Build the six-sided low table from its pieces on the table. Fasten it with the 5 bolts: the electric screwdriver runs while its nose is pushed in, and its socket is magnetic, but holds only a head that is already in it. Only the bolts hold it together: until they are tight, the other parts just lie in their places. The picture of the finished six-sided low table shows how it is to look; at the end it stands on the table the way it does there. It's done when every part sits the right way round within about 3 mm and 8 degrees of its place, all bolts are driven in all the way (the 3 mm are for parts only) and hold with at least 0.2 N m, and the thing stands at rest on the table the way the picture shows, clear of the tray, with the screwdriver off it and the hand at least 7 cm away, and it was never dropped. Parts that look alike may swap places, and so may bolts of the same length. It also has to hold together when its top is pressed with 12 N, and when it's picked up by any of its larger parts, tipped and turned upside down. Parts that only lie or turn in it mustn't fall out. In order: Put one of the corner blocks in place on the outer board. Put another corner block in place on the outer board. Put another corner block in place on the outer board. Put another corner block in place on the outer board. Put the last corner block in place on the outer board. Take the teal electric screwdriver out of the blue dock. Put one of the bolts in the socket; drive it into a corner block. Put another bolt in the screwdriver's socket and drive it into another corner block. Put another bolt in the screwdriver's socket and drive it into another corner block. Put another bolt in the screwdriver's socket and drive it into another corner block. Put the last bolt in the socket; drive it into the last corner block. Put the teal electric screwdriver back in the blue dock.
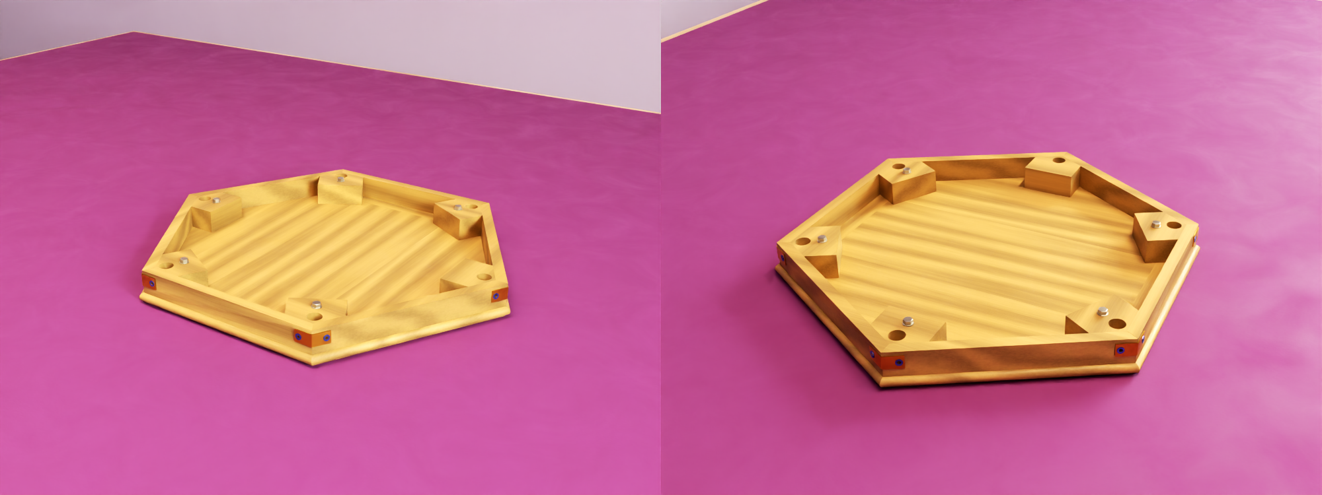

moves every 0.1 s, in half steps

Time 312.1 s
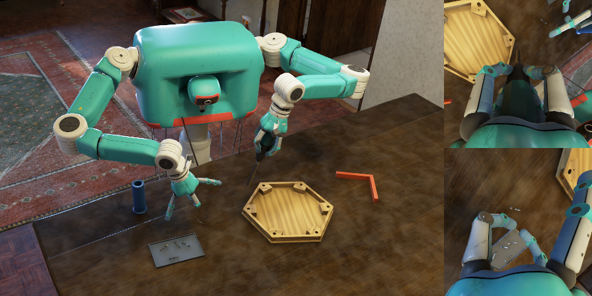C536 R485758528528596509549494413012t500488611i596500609m500512611r404500609e398702537 L537720551478597493423479440026t500520622i520500622m500480622r480500622e607682596

R529504507482502553500 L539492530512500458500i460494466m499542465r542495463
R524502505487500536500 L529494523509500469500i460494467m499542465r542495463
R512500503495500517500 L513496512i460494467m499542465r542495463
L501496504501500496500i460494467m499542465r542495463
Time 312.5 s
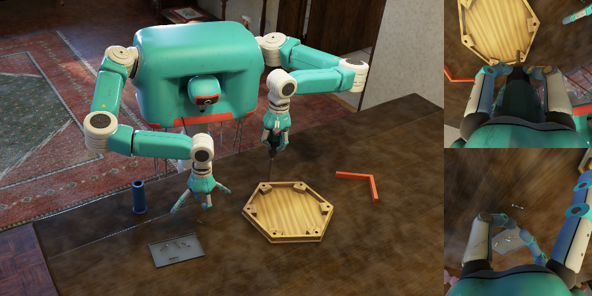C536 R489760528500600500549500413012t500488611i596500608m500512611r404500608e417698534 L544720555500600500420500440026t500520622i520500622m500480622r480500622e605677594

Li460494467m499542465r542495463
Li460494467m499542465r542495463
L499494502i460494467m499542465r542495463
Li460494467m499542465r542495463
Li460494467m499542465r542495463
Li460494467m499542465r542495463
Li460494467m499542465r542495463
Li460494467m499542465r542495463
Li460494467m499542465r542495463
Li460494467m499542465r542495463
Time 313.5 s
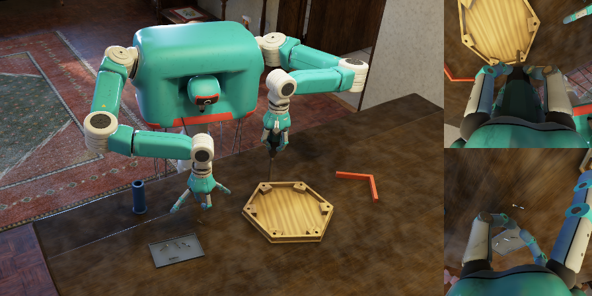C536 R489760528500600500549500413012t500488611i596500608m500512611r404500608e417698534 L544720555500600500420500440026t500520622i520500622m500480622r480500622e605677594

Li460494467m499542465r542495463
Li460494467m499542465r542495463
Li460494467m499542465r542495463
Li460494467m499542465r542495463
Li460494467m499542465r542495463
Li460494467m499542465r542495463
Li460494467m499542465r542495463
Li460494467m499542465r542495463
Li460494467m499542465r542495463
Li460494467m499542465r542495463
Li460494467m499542465r542495463
Li460494467m499542465r542495463
Li460494467m499542465r542495463
Li460494467m499542465r542495463
R499498502500518500500 Li460494467m499542465r542494463
R499500502500542500500 Li460494467m499542465r542494463
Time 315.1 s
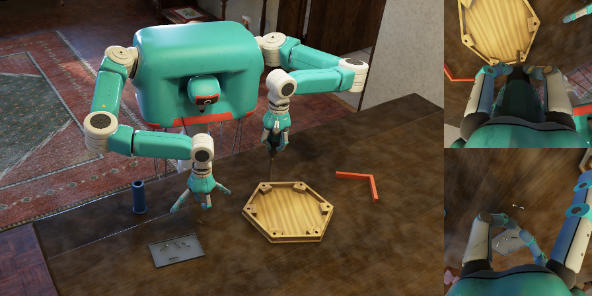C536 R489760528500600500547500412012t500488611i596500608m500512611r404500608e417698534 L544720556500600500420500440026t500520622i520500622m500480622r480500622e605677594

R499500502500562500500 Li460494467m499542465r542494463
R501502502498578499500 Li460494467m499542465r542494463
R501502502498584499500 Li460494467m499542465r542494463
R499500502500586500500 Li460494467m499542465r542494463
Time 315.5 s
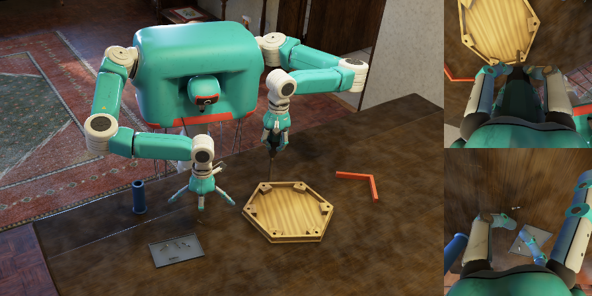C536 R489761528500600499490499400012t500488611i596500608m500512611r404500608e417700534 L544720556500600500420500440026t500520622i520500622m500480622r480500622e605677594

R500500500500586500500 Li460494467m499542465r542494463
R500502500500586500500 Li460494467m499542465r542494463
R499502502500586500500 Li460494467m499542465r542494463
R499502502500586500500 Li460494467m499542465r542494463
